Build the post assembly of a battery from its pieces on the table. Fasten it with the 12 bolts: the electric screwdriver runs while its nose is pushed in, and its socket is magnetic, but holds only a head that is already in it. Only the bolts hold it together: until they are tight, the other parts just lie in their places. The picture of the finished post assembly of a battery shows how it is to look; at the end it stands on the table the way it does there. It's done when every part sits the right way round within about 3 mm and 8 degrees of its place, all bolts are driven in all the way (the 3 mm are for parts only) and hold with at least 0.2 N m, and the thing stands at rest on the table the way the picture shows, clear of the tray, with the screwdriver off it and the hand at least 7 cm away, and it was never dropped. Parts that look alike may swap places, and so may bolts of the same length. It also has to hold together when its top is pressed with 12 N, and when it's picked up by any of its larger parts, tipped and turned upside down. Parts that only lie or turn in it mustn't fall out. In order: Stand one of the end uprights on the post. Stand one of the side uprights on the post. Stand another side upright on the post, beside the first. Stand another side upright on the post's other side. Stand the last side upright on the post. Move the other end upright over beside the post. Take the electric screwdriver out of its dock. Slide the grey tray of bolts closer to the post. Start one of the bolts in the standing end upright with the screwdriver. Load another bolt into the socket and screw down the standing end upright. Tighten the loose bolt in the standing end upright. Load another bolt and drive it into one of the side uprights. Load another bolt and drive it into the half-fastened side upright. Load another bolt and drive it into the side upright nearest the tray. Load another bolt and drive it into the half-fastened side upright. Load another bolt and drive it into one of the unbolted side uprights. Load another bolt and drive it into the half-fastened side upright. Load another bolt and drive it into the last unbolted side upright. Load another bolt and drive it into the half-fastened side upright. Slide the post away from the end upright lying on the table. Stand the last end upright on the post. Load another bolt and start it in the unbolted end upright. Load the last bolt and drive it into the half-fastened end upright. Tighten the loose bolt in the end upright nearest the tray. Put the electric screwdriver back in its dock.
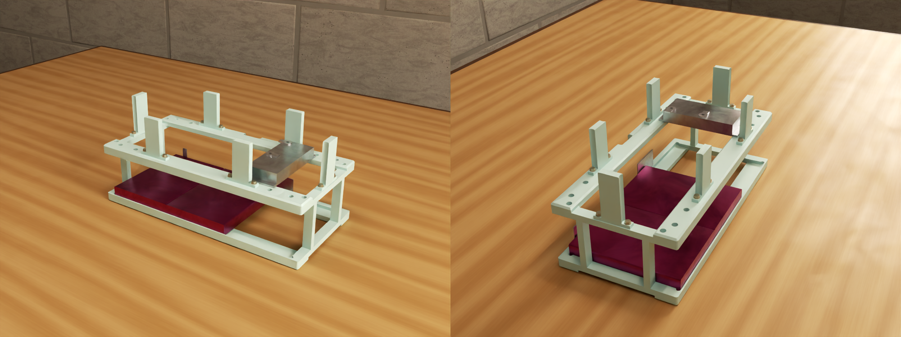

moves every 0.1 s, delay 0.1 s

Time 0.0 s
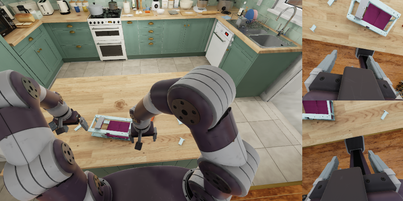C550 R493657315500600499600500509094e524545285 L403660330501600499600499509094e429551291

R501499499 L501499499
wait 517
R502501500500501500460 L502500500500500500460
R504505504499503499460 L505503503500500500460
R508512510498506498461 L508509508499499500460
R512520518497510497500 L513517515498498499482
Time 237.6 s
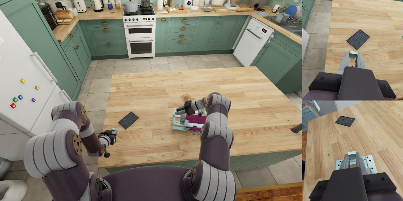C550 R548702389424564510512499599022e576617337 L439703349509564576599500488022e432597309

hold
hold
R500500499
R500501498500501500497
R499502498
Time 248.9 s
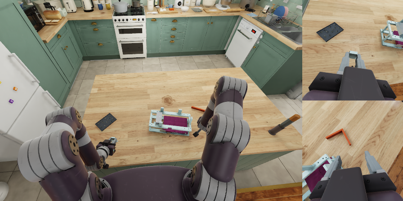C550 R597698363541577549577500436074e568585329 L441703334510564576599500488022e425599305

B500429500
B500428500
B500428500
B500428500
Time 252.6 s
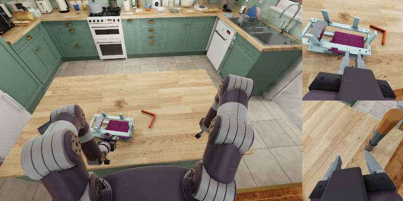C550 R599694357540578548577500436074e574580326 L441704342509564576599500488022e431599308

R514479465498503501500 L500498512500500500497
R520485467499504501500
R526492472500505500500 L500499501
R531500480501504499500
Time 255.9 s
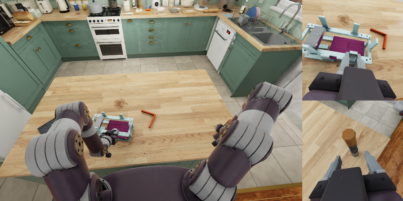C550 R618692347541577549577500436074e591579314 L441704349509564576599500488022e434598310

L499502500
L499501499
L499501499
hold
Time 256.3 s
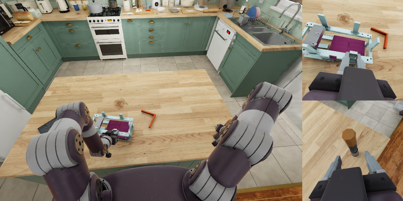C550 R618692347541577549577500436074e591579314 L441705349509565575599500488022e433599311

L500501499
hold
hold
L499500499
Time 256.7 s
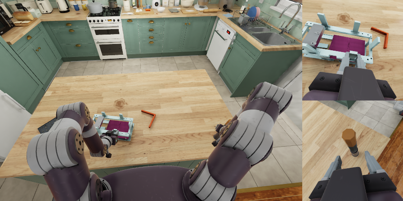C550 R618692347541577549577500436074e591579314 L441706349509565575599500488022e434599311

L499501499
hold
L499499499
hold
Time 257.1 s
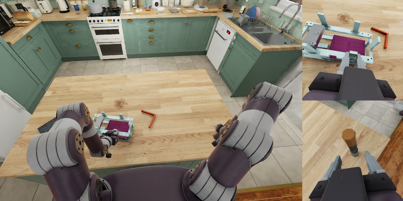C550 R618692347541577549577500436074e591579314 L441706349509565575599500488022e433600311

hold
hold
hold
hold
hold
hold
hold
hold
hold
hold
hold
hold
hold
hold
hold
hold
L500500499
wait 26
L499499499500500500515
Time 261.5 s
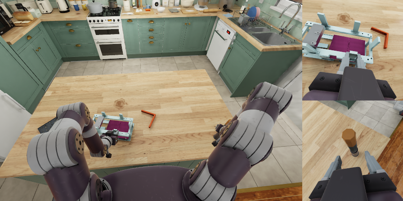C550 R618692347541577549577500436074e591579314 L441706349509565575599500488022e433599311

L499499499500500500511
hold
hold
L500499498
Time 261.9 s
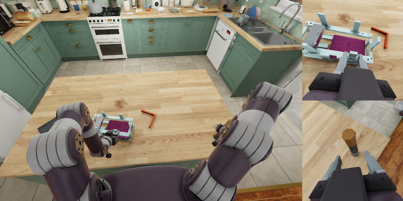C550 R618692347541577549577500436074e591579314 L441706349509565575599500488033e433599311

L499496495
L499492491
L498485485
L497481482
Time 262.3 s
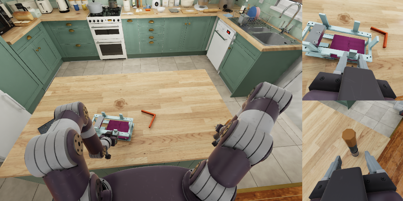C550 R618692347541577549577500436074e591579314 L441703346509565575599500488033e433598310

L498483486
L499487494
L499493499
hold
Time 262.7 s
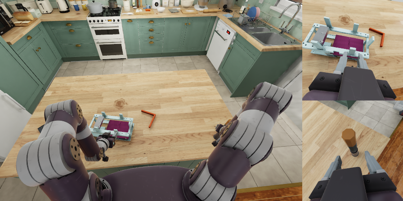C550 R618692347541577549577500436074e591579314 L440697342509565575599500488033e431591306

hold
L500499498
L500499498
hold
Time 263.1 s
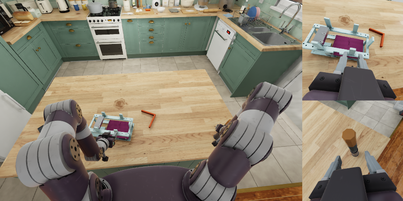C550 R618692347541577549577500436074e591579314 L440697342509565575599500488033e431591306

hold
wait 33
R500499499500500500482
R501500501500502500500
R503501504500503500500
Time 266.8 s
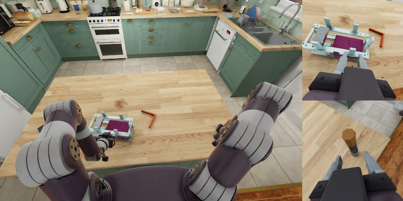C550 R619692347541577549577500436056e591579314 L440697342509565575599500488033e431591306

R507502507500506500500
R511502510500508500500
R512502512500508499500
R513502513500508499500
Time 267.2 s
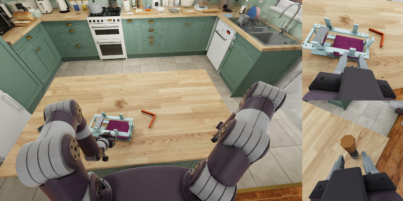C550 R622694351545577545570500429056e590580316 L440697342509565575599500488033e431591306

R514502513500507500500
R514501513500505500500
R514500511
R513499509
